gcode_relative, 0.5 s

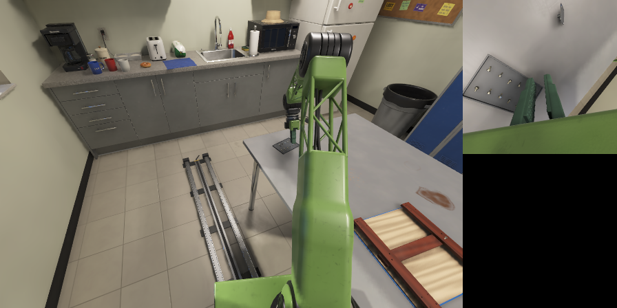R 835 -248 67, -45 -7 -89, -88 15 44, 17. Base. Head -5 42. Camera 23 187 748, 74 -7 -67, -9 -100 0

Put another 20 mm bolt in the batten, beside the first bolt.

G91 G1 X4.6 Y12.3 Z-10.2 A20.4 B8.8 C26.1 S21.0
